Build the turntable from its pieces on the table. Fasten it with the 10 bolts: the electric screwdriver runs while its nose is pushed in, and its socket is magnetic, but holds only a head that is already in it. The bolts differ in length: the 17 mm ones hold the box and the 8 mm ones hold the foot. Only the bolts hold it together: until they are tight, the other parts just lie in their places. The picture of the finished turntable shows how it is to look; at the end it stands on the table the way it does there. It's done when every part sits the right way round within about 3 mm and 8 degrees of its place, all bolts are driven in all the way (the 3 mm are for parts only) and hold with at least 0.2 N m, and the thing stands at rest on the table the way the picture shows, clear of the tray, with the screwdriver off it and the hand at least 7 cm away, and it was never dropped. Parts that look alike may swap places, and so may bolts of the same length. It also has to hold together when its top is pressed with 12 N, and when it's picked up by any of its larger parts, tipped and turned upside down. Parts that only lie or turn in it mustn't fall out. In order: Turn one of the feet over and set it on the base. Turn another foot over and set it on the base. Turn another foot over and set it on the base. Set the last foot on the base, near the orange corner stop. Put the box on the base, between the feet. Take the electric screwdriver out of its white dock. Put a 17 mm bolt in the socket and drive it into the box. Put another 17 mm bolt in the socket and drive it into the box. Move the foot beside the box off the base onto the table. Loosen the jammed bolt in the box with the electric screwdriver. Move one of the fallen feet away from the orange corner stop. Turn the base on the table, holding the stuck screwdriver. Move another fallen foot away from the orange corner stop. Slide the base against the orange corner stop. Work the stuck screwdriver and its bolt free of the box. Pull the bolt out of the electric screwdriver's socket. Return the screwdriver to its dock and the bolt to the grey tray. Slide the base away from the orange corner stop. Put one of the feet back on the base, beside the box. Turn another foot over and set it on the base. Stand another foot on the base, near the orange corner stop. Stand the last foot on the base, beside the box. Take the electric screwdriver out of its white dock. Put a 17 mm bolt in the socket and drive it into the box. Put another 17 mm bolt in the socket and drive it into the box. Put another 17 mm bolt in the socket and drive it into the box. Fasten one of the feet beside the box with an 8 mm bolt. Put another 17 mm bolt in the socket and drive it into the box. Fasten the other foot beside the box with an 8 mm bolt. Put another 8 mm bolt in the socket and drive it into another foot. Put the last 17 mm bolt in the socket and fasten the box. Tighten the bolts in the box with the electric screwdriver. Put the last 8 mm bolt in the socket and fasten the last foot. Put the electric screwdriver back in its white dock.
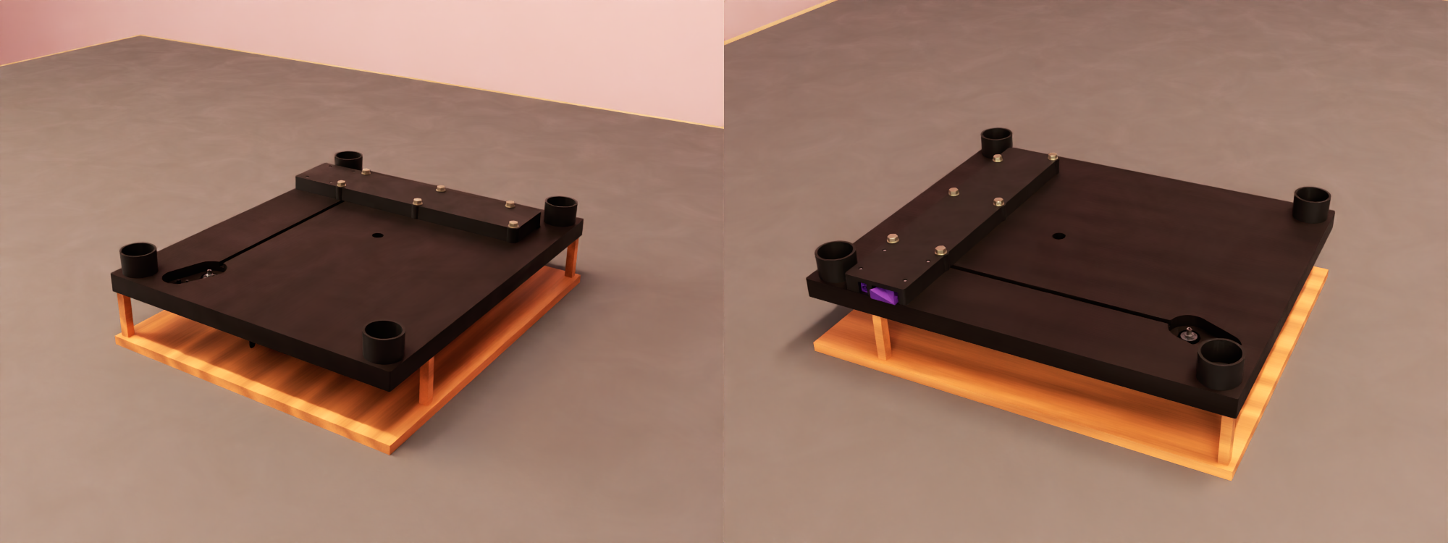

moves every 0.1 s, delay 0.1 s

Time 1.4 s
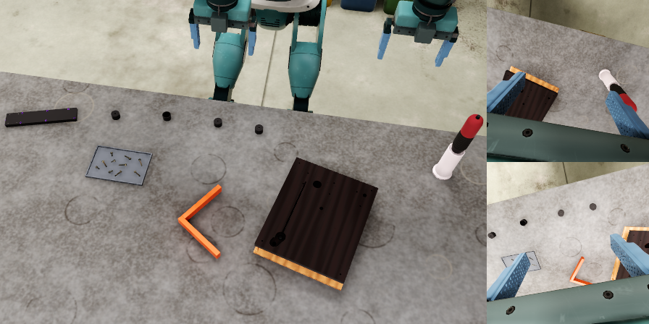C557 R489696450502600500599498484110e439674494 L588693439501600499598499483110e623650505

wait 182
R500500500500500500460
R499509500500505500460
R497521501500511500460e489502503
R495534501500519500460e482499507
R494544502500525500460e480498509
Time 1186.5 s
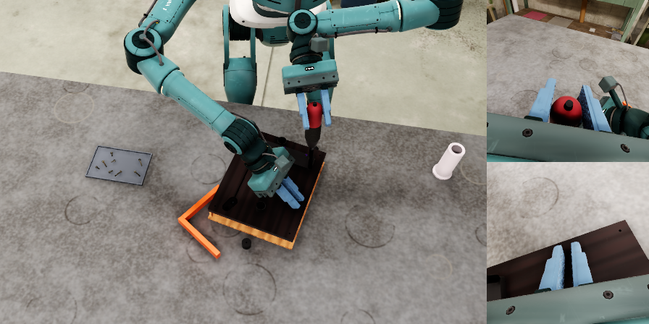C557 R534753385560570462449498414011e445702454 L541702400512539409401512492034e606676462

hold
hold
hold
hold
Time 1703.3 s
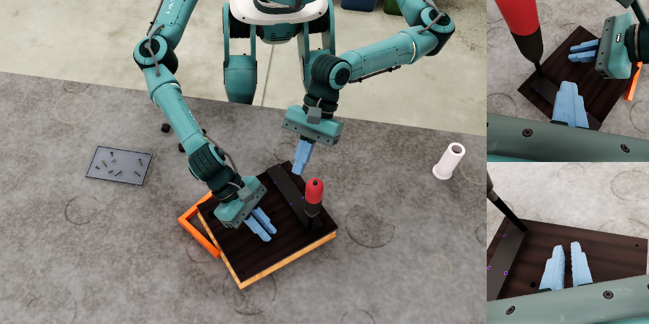C557 R516748363560566454441498420011e451707453 L531725387468579448422509561000e610695461

L514536532510529493500
L513536532510528494500
L511532529510525495500
L510529524508521495500
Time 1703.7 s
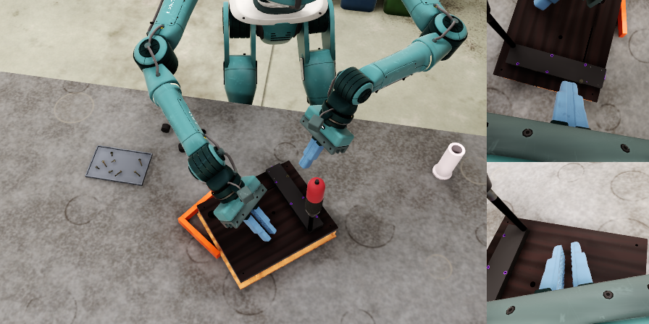C557 R516748363560566454441498420011e451707453 L536740401459588476455503589000e617701464

L507524515505514497500
L505521508503507498500
L502519503502503499500
L501518501
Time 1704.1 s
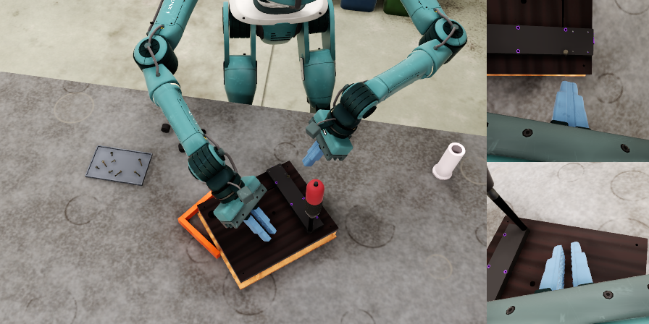C557 R516748363560566454441498420011e451707453 L539751407460591490472498596000e617705465

L500516500
L500514499
L499509499
hold
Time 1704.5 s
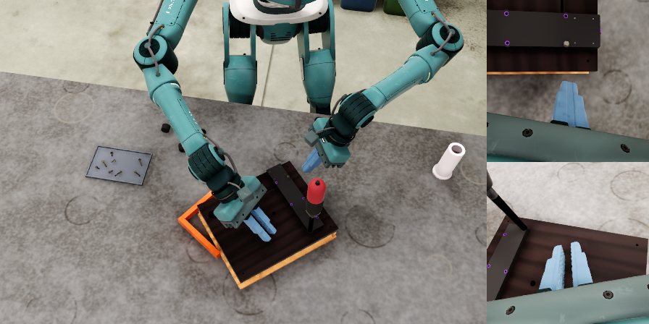C557 R516748363560566454441498420011e451707453 L539758407460591491472498596000e617708465

hold
hold
hold
hold
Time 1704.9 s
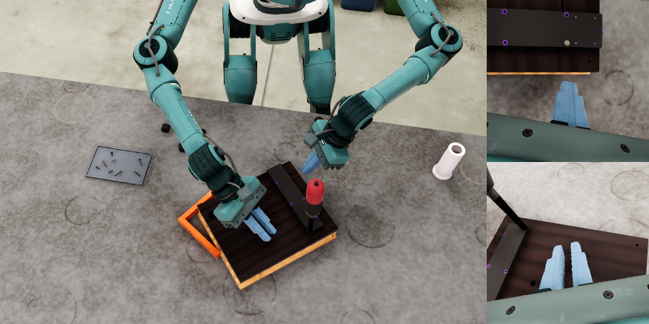C557 R516748363560566454441498420011e451707453 L539758407460591491472498596000e617708465

hold
hold
hold
hold
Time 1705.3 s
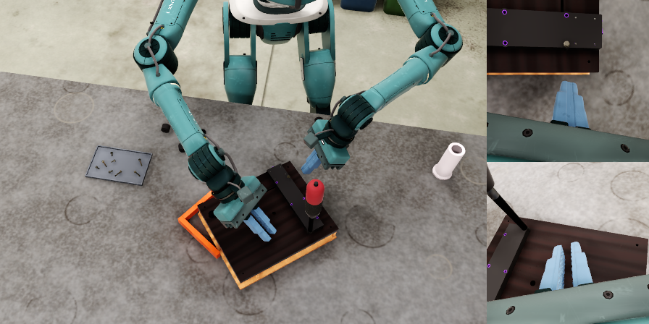C557 R516748363560566454441498420011e451707453 L538758407460591490472498596000e617708465

hold
hold
hold
hold
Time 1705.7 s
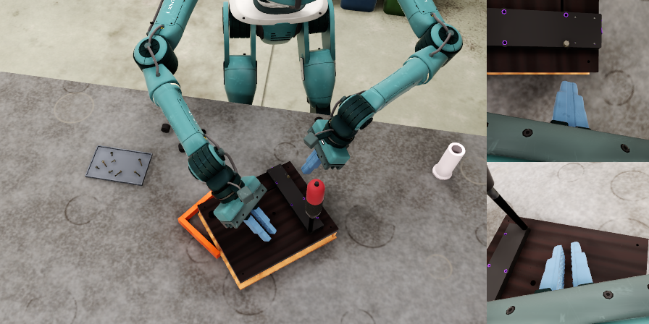C557 R516748363560566454441498420011e451707453 L539758407460591490472498596000e617708465

hold
hold
hold
hold
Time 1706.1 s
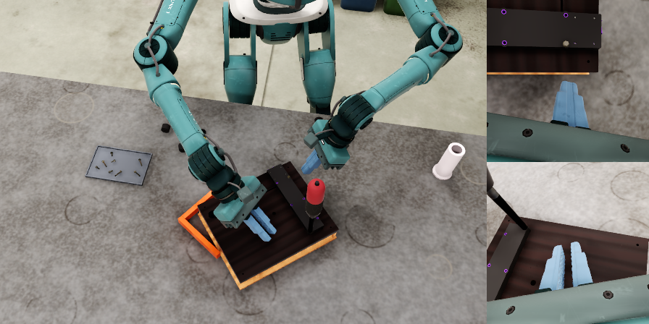C557 R516748363560566454441498420011e451707453 L539758407460591490472498596000e617708465

hold
hold
hold
hold
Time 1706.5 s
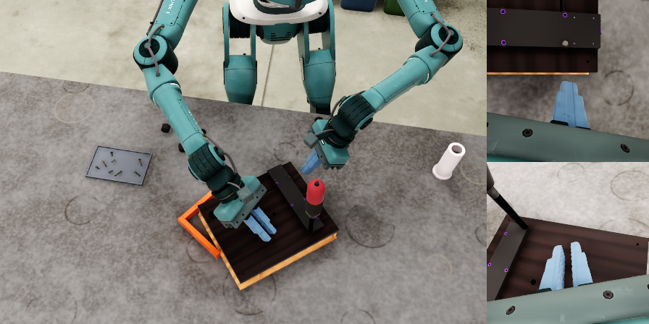C557 R516748363560566454441498420011e451707453 L539758407460591490472498596000e617708465

hold
hold
hold
hold
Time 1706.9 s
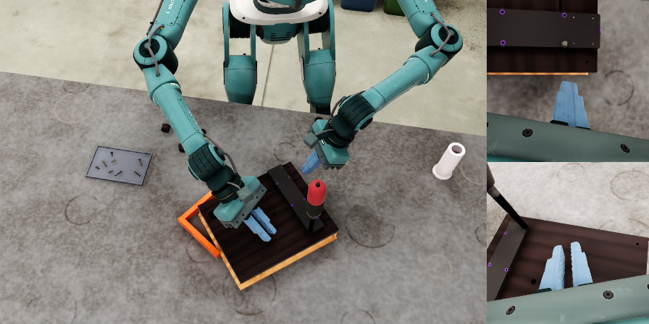C557 R516748363560566454441498420011e451707453 L539758407460591490472498596000e617708465

hold
hold
hold
hold
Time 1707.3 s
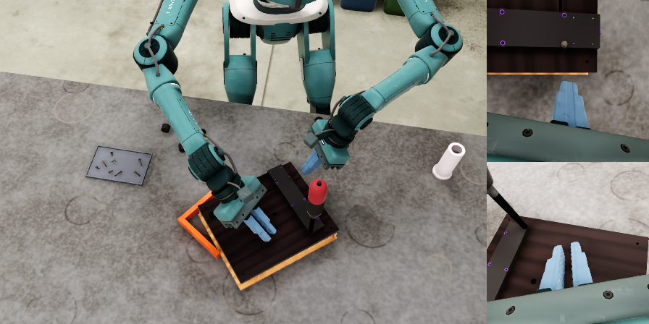C557 R516748363560566454441498420011e451707453 L539758407460591490472498596000e617708465

hold
hold
hold
hold
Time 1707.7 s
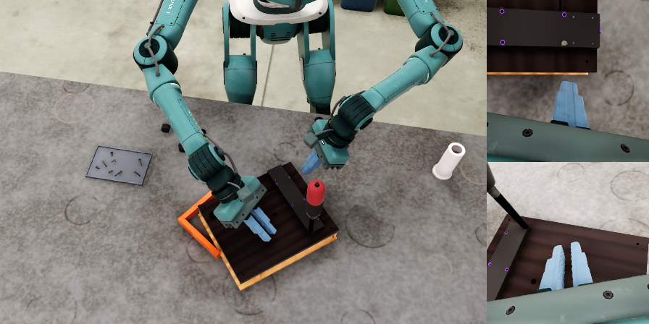C557 R516748363560566454441498420011e451707453 L539758407460591490472498596000e617708465

hold
hold
hold
hold
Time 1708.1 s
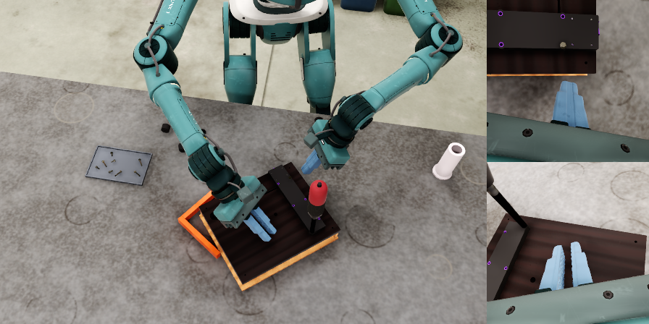C557 R516748363560566454441498420011e451707453 L539758407460591490472498596000e617708465

hold
hold
hold
hold
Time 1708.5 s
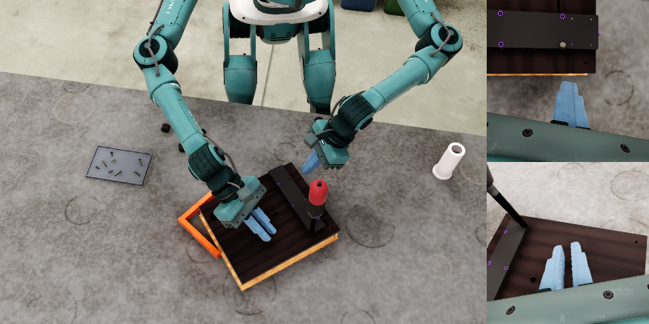C557 R516748363560566454441498420011e451707453 L539758407460591490472498596000e617708465

hold
hold
hold
hold
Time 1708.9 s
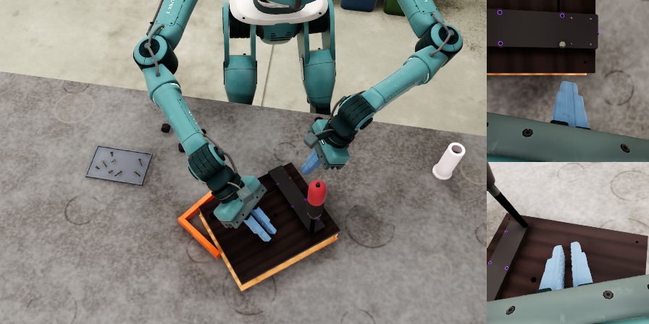C557 R516748363560566454441498420011e451707453 L539758407460591490472498596000e617708465

hold
hold
hold
hold
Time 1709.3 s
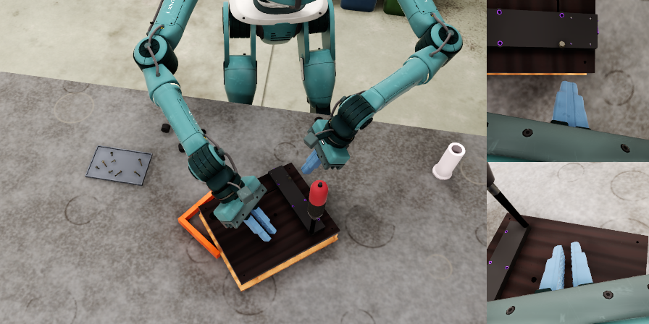C557 R516748363560566454441498420011e451707453 L539758407460591490472498596000e617708465

hold
hold
hold
hold
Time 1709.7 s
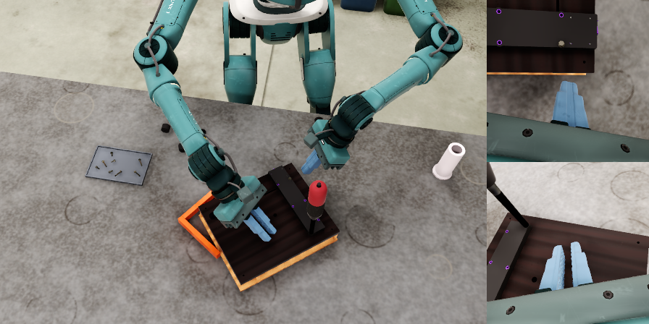C557 R516748363560566454441498420011e451707453 L539758407460591490472498596000e617708465

hold
hold
hold
L500500498
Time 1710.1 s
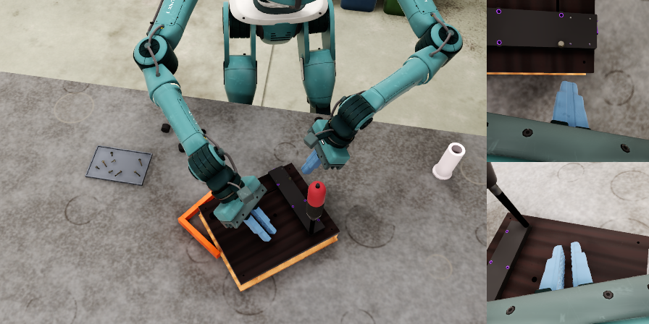C557 R516748363560566454441498420011e451707453 L539758407460591490472498596000e617708465

L499501496499500499500
L498501495
L498501495
L497500496499499500500
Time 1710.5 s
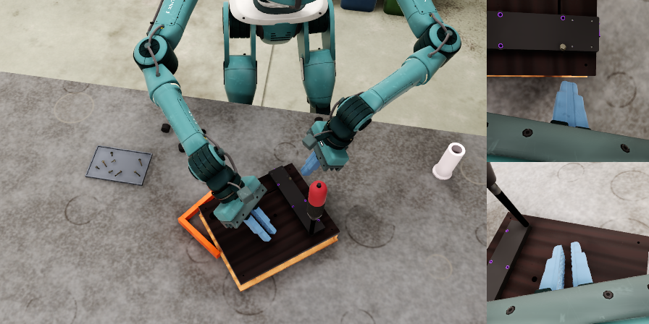C557 R516748363560566454441498420011e451707453 L538758406461591490472499596000e615708465

L495500499
L495500502500499500500
L495500503500498500500
L494500504500498500500
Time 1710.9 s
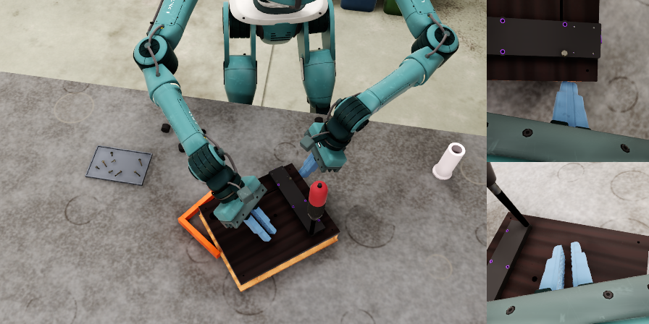C557 R516748363560566454441498420011e451707453 L537758405461591488470499596000e614708464

R500500500 L494500505
L492500505500499500500
L492500505
L491500505500499501500
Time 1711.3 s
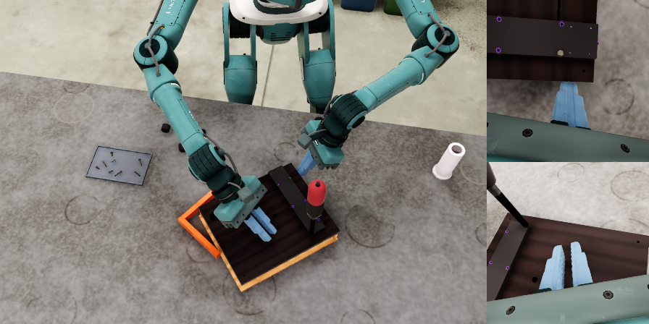C557 R517748363560566454441498420011e451707453 L535758406463592487467500594000e614708464

L491500505
L492500504500499501500
L492500504500498501500
L491500504
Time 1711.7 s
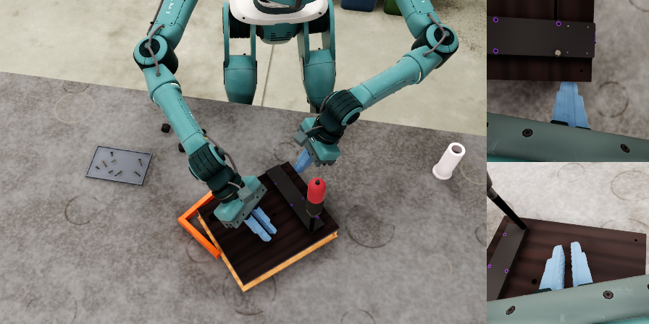C557 R517748363560566454441498420011e451707453 L534758408463592486465500594000e614708464

L490500504500499501500
L490500503500498501500
L490500503
L491500503500498502500
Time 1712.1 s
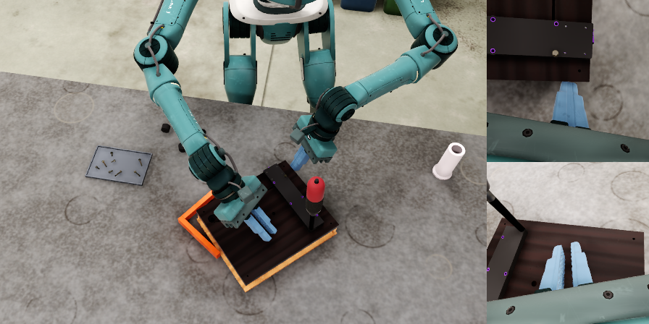C557 R517748363560566454441498420011e451707453 L532758410464592485462500592000e613708464

L491499503500498502500
L491499503500498501500
L490499503500498501500
L490499503500498501500
